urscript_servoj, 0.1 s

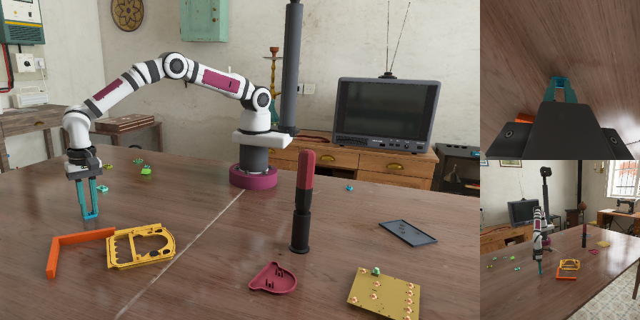R joints 36 64 59 -18 66 68, 434 -312 20, 0 1 -100, -85 53 0, 16. Camera 1018 343 416, -89 -34 -30, -37 93 2
servoj([0.6268, 1.1251, 1.0275, -0.3112, 1.1526, 1.1864])
rq_move(204)

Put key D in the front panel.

servoj([0.6268, 1.1157, 1.0294, -0.3141, 1.1617, 1.1792])
rq_move(215)
